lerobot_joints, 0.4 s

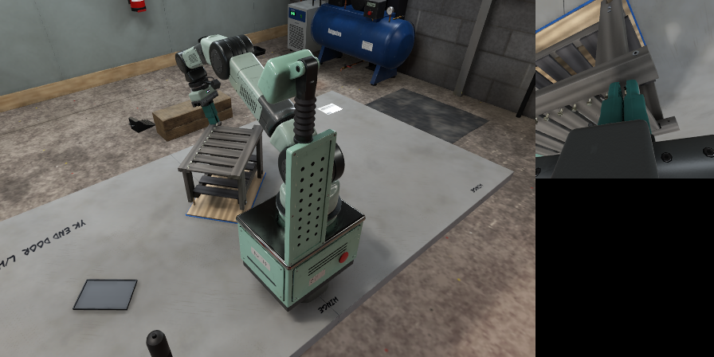R joints 3 59 -2 55 -7 83 -26, 576 -102 988, -30 -13 -95, 41 -91 0, 6. Camera -491 473 1644, 63 -48 -61, -62 -79 -2
{"j1.pos": 3.0, "j2.pos": 58.7, "j3.pos": -1.9, "j4.pos": 55.4, "j5.pos": -7.0, "j6.pos": 82.6, "j7.pos": -26.3, "grip.pos": 6}

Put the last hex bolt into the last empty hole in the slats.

{"j1.pos": 3.1, "j2.pos": 59.1, "j3.pos": -1.9, "j4.pos": 55.8, "j5.pos": -7.0, "j6.pos": 82.0, "j7.pos": -26.3, "grip.pos": 0}
